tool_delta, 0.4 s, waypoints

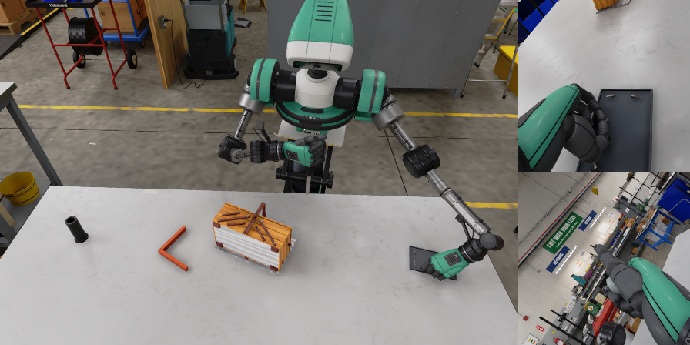R 201 624 806, 89 -23 40, 39 -11 -92, 0, tips 67 95 79, 21 33 70, 5 30 60, -11 28 56, -27 36 68. L 571 1056 630, -6 98 20, 96 0 29, 0, tips 18 -40 104, 19 -54 106, 6 -45 62, -10 -43 56, -22 -41 51. Base. Camera 1053, -1 69 73, 100 1 0

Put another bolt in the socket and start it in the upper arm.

R500500500500499500500t497501500i501502495m500502498r500502497l500501497 L503499491500501499500t501496499i501504499m500501501r500500500l500500500 B500500500
